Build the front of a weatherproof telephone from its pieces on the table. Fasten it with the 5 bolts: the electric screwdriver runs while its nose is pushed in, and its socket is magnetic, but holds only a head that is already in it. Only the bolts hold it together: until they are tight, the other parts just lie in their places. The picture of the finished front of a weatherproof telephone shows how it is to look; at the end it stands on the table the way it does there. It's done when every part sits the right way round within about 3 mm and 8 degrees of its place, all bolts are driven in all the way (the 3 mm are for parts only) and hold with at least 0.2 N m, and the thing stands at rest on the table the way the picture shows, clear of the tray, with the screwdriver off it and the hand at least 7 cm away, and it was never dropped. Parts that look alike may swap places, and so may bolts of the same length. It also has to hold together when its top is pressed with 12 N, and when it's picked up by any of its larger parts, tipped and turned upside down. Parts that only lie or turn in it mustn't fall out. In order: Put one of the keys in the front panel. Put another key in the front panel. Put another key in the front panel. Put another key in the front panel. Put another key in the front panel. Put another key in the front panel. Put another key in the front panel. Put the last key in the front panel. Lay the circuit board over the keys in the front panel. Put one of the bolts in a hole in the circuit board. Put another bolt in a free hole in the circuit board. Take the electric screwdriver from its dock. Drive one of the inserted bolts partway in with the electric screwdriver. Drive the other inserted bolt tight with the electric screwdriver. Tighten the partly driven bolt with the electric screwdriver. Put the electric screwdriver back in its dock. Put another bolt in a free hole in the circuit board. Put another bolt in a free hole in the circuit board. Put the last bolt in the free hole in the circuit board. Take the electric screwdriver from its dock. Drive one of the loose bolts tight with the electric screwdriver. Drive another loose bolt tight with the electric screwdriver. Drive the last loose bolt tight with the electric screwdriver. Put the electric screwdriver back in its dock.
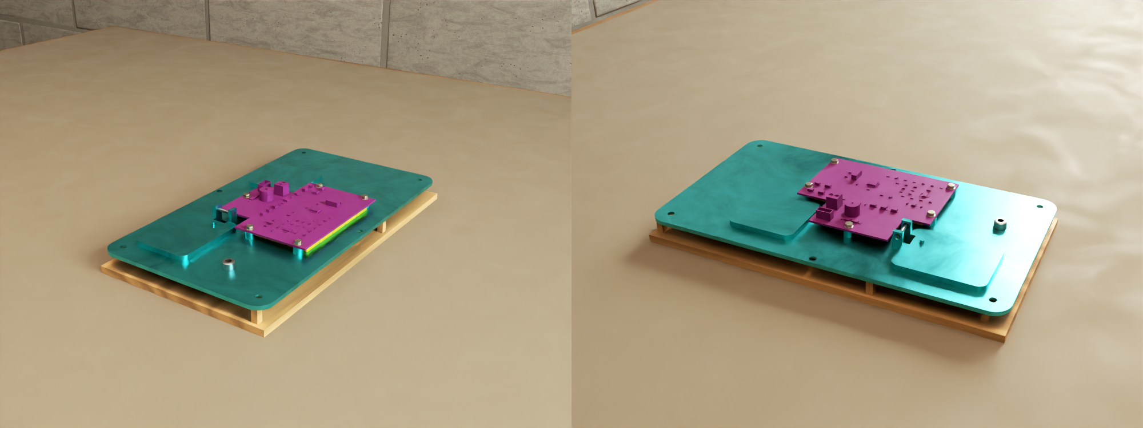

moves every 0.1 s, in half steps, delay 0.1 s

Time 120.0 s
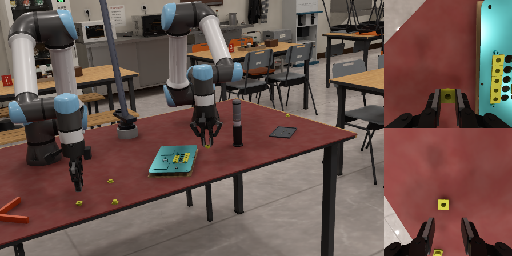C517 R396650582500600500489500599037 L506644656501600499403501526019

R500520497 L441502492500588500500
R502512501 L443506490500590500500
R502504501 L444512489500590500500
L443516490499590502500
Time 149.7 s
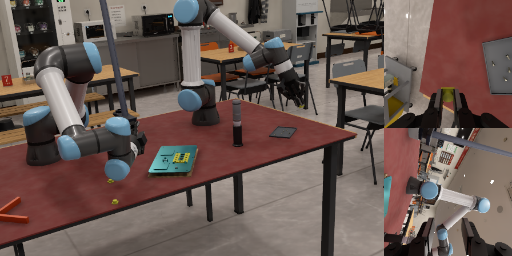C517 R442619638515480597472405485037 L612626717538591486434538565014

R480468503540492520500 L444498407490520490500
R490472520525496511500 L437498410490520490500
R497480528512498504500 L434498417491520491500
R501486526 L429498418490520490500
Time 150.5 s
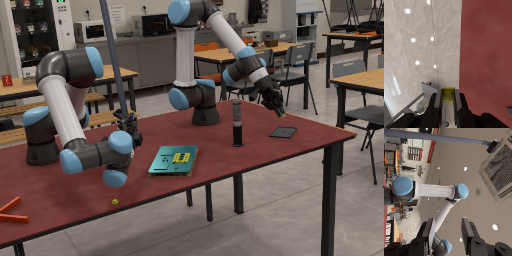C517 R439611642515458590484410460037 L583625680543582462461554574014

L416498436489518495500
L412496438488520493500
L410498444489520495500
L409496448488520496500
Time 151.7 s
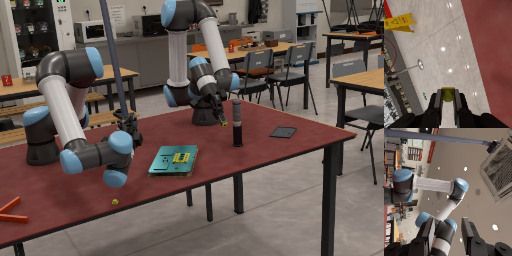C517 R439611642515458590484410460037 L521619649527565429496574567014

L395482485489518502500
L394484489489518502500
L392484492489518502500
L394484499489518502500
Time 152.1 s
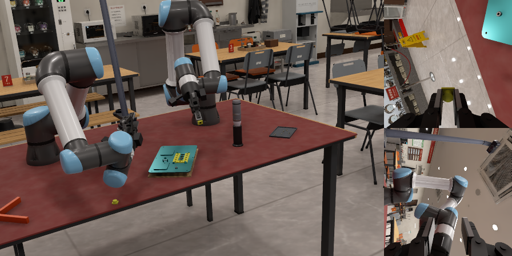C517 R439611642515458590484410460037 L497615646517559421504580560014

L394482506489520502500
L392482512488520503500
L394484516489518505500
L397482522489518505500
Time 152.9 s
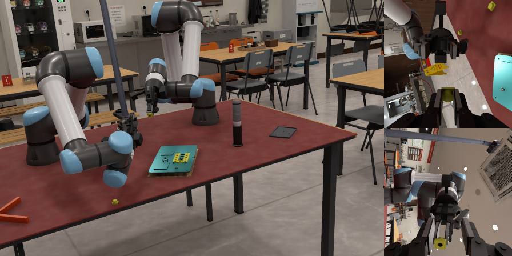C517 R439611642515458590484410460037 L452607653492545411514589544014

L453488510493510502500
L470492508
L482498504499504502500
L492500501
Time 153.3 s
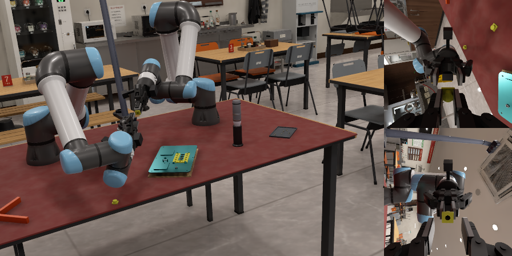C517 R439611642515458590484410460037 L442605655486542410515590540014

L497500500
hold
hold
hold
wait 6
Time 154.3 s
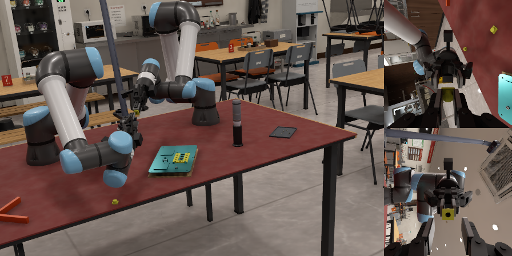C517 R439611642515458590484410460037 L441605655486542410515590540014

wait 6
R502498504500500500503
R504492515500500500503
R507488525499500502493
R505488524
R503490520
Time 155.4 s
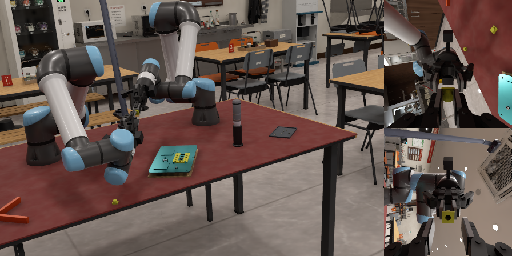C517 R440610645515458590485409460037 L441605655486542410515590540014

R502494514
R501496508
hold
hold
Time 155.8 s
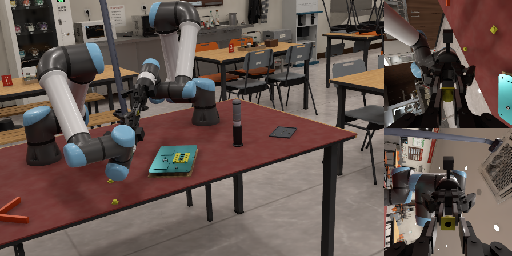C517 R441608648515458590485409461030 L441605655486542410515590540014

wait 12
R500500500500500500483
hold
hold
hold
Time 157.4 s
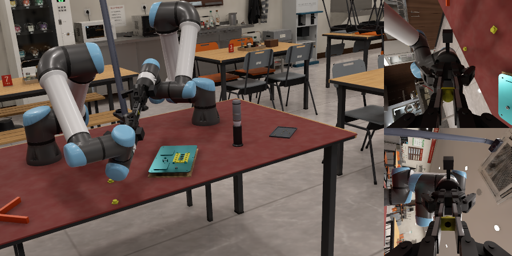C517 R441608649515458590485409461019 L441605655486542411515590540014

hold
R500500500500500500493
R500500500500500500504
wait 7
L501500498500500500514
hold
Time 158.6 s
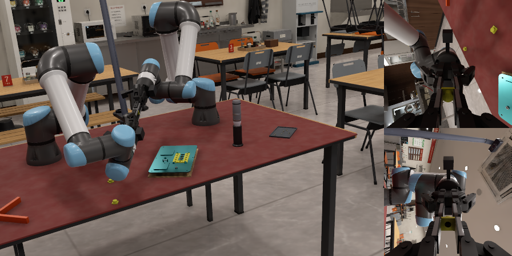C517 R441608648515459590485409461019 L441605655486542410515590540015

L500500500
hold
hold
L504492515
L507480538
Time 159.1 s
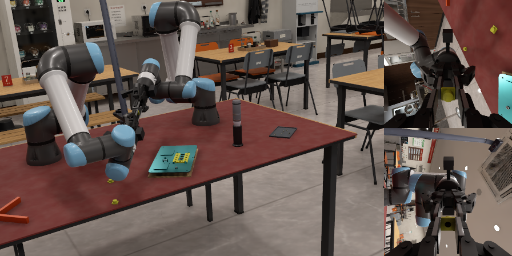C517 R441608649515459590485409461019 L441605655486542410515590540028

L510466557
L511456570
L510460564
L508470550
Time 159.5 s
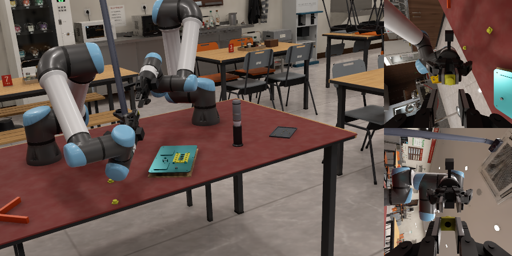C517 R440608648515459590485409461019 L443598666485542410515591539028

L506480532
L503486520
hold
L500498503
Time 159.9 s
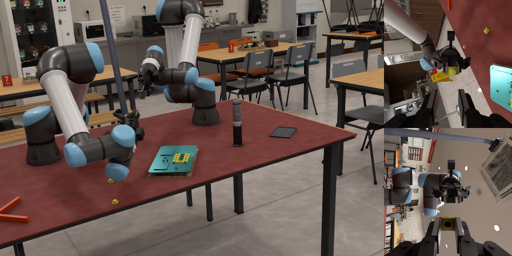C517 R441608649515459590485409461019 L445593675486542410515591540028

hold
hold
hold
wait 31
R503502502497502490500 L509502504503500500500
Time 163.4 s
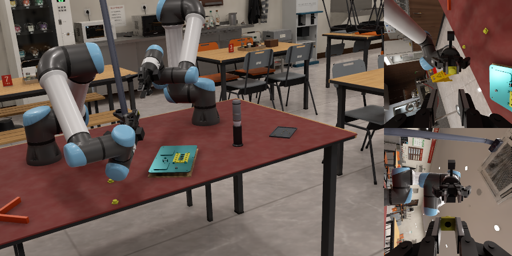C517 R441608649515459590485409461019 L445593675486542410515590540028

R508508506486504472500 L528502516510500497500
R515516511473506453500 L552502528517500497500
R519522514463508436500 L573502539527498497500
R521524515460510429500 L585504547532498496500
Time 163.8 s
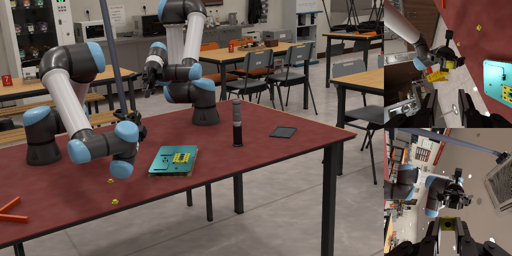C517 R442610650510466593465411471019 L451593678486548413516587546028

R523524517458512425500 L588500549534500495500
R524524515457510424500 L589500551536498494500
R527522514457508427500 L588500549536498494500
R527522514458502425500 L589502551536498494500
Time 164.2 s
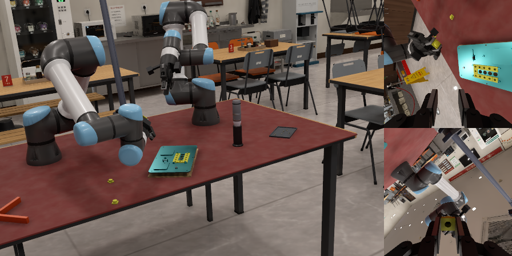C517 R447616653505491600420440499019 L470594688489568427519573565028

R527524514461496424500 L588504552536498494500
R525526516462488423500 L590502553535498493500
R524526518464480427500 L589502551535498493500
R525524516463470428500 L593500548536498494500
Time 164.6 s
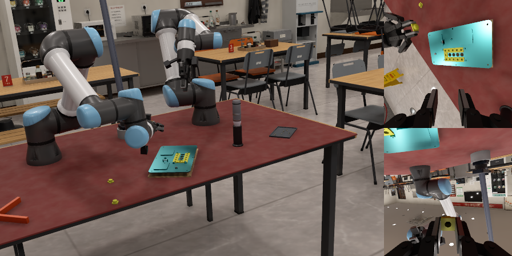C517 R453621656504517598400495505019 L489595700492584446520554581028

R524524515464464431500 L593498546536498494500
R524526515465460432500 L593498548536498494500
R524526515464458437500 L592500550536498494500
R524524515463456436500 L592500547535498493500
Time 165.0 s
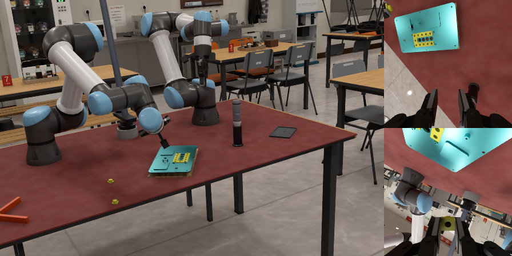C517 R458627660495542591414545475019 L509595711495595469521532593028

R524522515463456436500 L585500543533498492500
R525522513464456437500 L574500537529498494500
R523522512466456441500 L553500526522500497500
R522522511469454448500 L535502516515500496500
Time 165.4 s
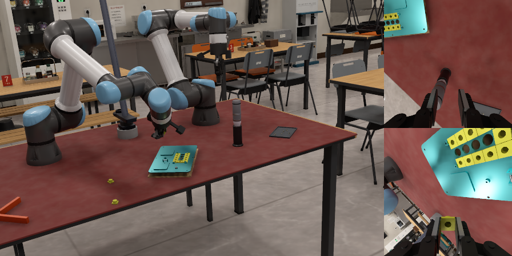C517 R464632663494567574457565437019 L527595721499600490520510598028

R520520510471454454500 L523502509511500495500
R519520511474452461500 L514502505
R519520511476450465500 L508500503504500498500
R517518510477450471500 L504500501
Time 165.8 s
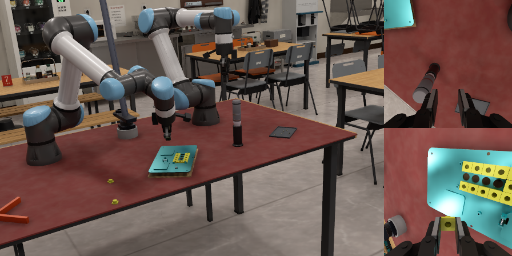C517 R469637665497582557507557418019 L533595723500600498520502598028

R516518512478450476500 L503500500
R515518511478450479500
R514516508480452483500
R514514508481452486500
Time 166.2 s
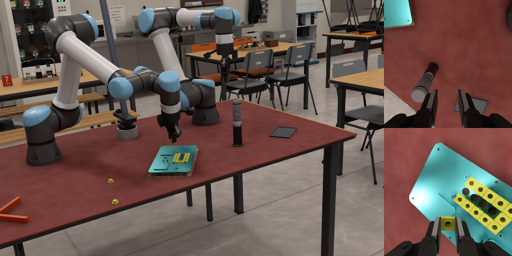C517 R473641667495591541549538421019 L533595723501600499520501598028

R516514509481452486500
R517514507479452485500
R515512506478452486500
R515512506479454487500
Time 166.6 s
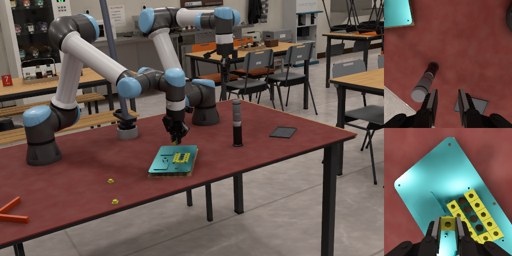C517 R476644669493597524578521441019 L533595723501600499520501598028

R515514506481454489500
R512516507483456490500
R512516507483462490500
R510518507486468492500
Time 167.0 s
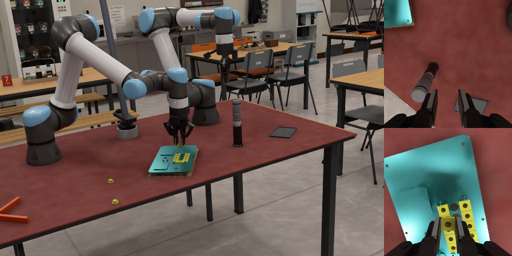C517 R480647670496600509595507470019 L533595723501600499520501598028

R506520505489476495500
R505518504494484495500
R502516501497492498500
R500512500
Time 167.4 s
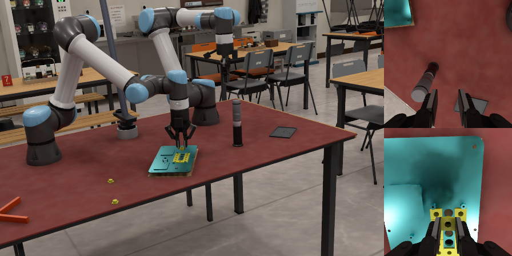C517 R481650671499600500599500488019 L533595723501600499520501598028

hold
hold
R500500500
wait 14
R500504500
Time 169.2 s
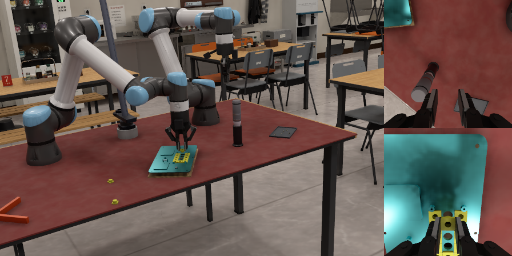C517 R481652671500600499599500489019 L533595723501600499520501598028

R500510500502500501500
R500512500
R500510500
R500510500
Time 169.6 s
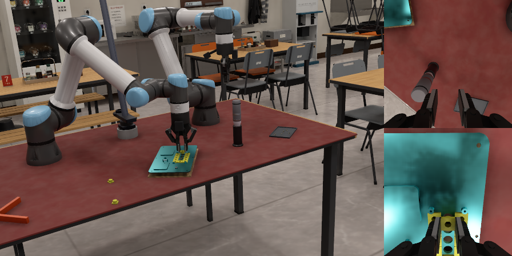C517 R481654671499600500599501489019 L533595723501600499520501598028

R500508500
R500506500
hold
R500502500
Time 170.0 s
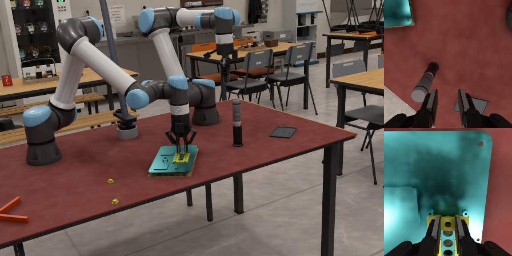C517 R481656671499600500599501489019 L533595723501600499520501598028

R500502500
hold
hold
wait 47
R500500500500500500515
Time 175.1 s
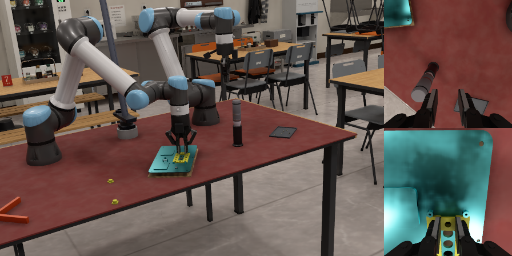C517 R481656671499600500599501489019 L533595723501600499520501598028

R500500500500500500504
hold
R497488498
R491464496500502500500
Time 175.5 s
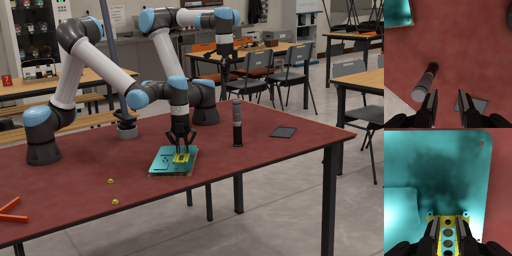C517 R481656671499600500599501489023 L533595723501600499520501598028

R470454480500512500500
R440458464500524500500
R419470451500530500506
R412482451499532502504
